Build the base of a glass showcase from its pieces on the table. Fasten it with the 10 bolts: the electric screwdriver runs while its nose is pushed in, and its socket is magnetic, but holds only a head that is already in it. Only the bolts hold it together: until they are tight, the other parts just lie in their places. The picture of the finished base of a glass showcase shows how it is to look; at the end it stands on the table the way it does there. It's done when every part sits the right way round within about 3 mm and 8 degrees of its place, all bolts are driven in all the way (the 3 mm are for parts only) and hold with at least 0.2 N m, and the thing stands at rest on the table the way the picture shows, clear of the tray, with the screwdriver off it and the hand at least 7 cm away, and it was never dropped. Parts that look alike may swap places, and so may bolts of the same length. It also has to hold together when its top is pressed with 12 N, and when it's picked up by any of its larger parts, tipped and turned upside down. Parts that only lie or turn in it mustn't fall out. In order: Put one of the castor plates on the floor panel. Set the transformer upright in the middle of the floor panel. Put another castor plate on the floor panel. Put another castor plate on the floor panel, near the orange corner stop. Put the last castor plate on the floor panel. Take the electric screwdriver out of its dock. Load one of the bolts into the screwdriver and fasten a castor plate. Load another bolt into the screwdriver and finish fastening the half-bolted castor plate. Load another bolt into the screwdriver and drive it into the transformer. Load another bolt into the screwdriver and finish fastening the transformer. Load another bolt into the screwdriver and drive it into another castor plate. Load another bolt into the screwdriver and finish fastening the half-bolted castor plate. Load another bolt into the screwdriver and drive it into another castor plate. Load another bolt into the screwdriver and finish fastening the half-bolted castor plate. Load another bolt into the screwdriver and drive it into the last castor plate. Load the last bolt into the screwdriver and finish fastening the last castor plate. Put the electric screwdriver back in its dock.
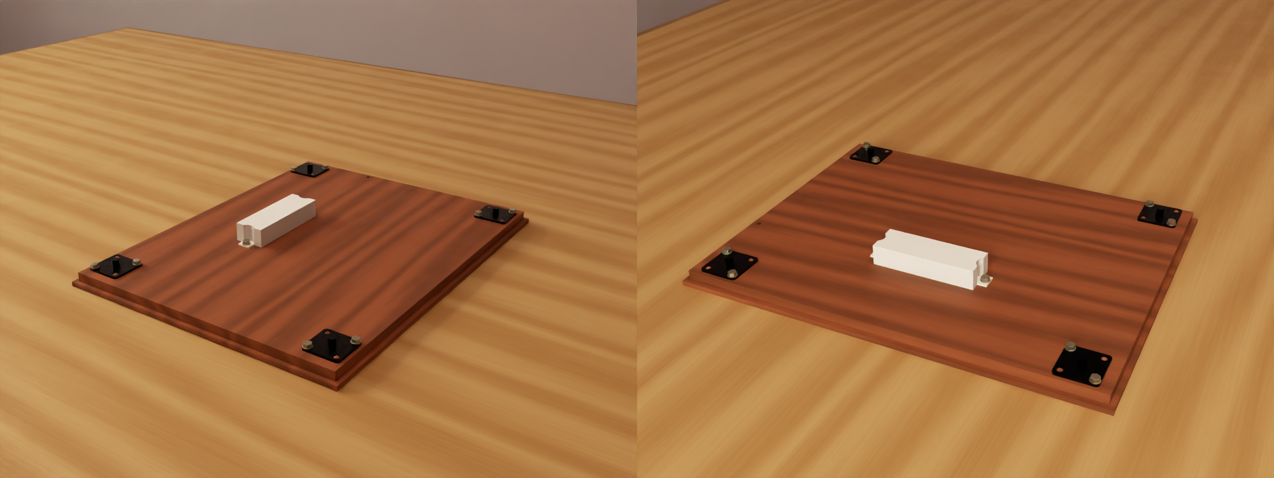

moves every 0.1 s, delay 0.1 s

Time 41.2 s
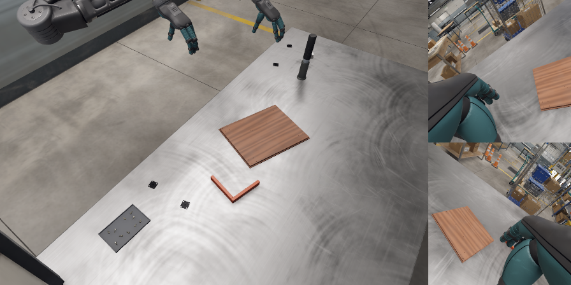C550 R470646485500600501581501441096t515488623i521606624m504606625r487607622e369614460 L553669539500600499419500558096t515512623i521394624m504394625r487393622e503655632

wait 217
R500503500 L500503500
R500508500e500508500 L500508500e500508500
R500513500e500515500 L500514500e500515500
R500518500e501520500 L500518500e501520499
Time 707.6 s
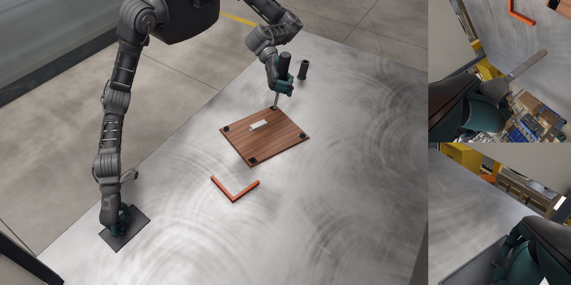C550 R424737354525597494474501403007t517531606i518563608m507543574r490540566e402700470 L567661439589522459546468583000t537435602i520465572m506466571r491470568e578668552

hold
hold
hold
hold
Lt498494497
hold
hold
Lt497494496
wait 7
Li501491484
hold
hold
hold
hold
hold
Lm500490483
hold
Lt497495497i502491484
hold
hold
hold
hold
hold
Lt497495498
Lr500488480
hold
hold
hold
hold
hold
Lm501490482
hold
hold
Lt497494496
hold
Lr499488481
hold
hold
hold
hold
hold
hold
Lm500490482
hold
Lt497495497
hold
hold
Li503491484
hold
Lt498495498
hold
hold
hold
hold
Li502491484
hold
Lt497494496
R500501499t500501500i500499500
R500504497500499500500t500503499i500497499m500500498r500500499
R500507496500498500500t500505498i500496498m500500497r500500497
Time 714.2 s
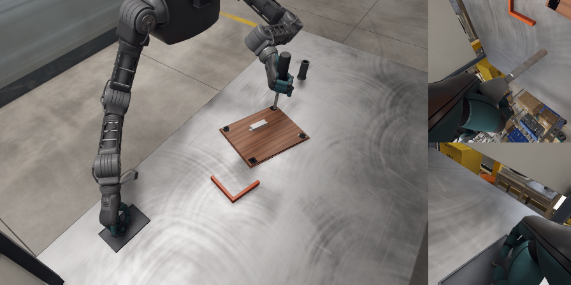C550 R424738354525597494474501403006t517532606i518562608m507543574r490540566e402700470 L567661439589522459546468583000t537435602i520465572m505466571r491470568e578668552

R500510495500498500500t501505498i501496498m500500497
R500510496t501504499i501497499m500500497r500500497
R500507498m500500497r500500497
R500505499t500502500i500498500m500500497 Li501491485
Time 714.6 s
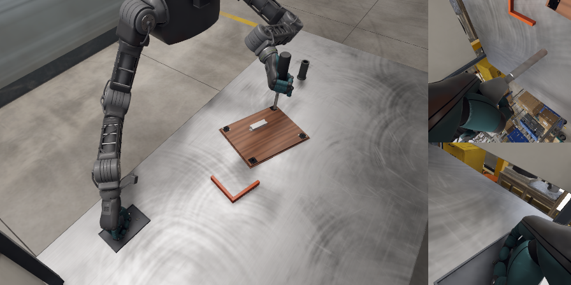C550 R424741353525597495477501403000t518537605i519558606m507543570r490540562e402699468 L567661439589522459546468583000t537435601i520465572m505466571r491470568e578668552

R501505500t500502499i500498500m500500497r500501497 Lr498488480
R501504501t499497502i499502502m499500506r500500506
Rt499496502m499500506r500499506
Rt499495503i499504503m500500505r500500505
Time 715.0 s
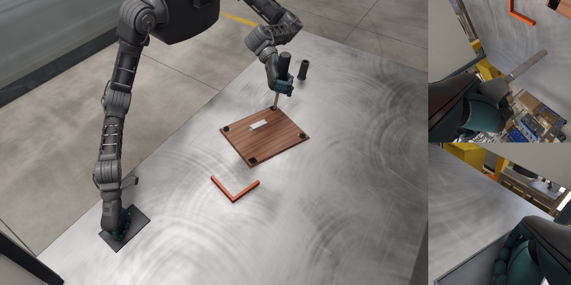C550 R424743352525597494477500403000t518538605i519557606m506543571r490540563e403699469 L567661439589522459546468583000t537435602i519465572m505466571r491470567e578668552

R500503501t499496502i499503502
Rt499496502i499503502 Lr499488481
Rt499496502i499503502 Lm501490483
hold
Ri499503502 Lt497495497r500488481
Li502491484
hold
Rt500502501i501496501
R501504502t500503500
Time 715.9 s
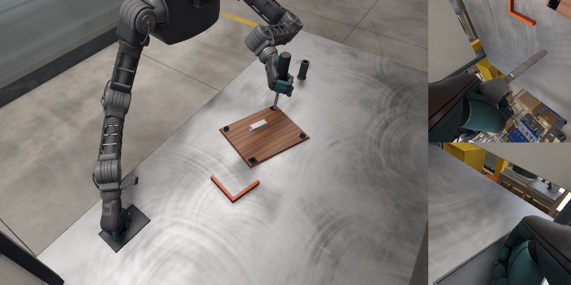C550 R424742352525597494477500403001t517535606i518559608m507543574r490540566e403699469 L567661439589522459546468583000t537435601i519465572m506466571r491470568e578668552

Rt500504500i501495500
Ri500495499
Rt500502500i500496500
hold
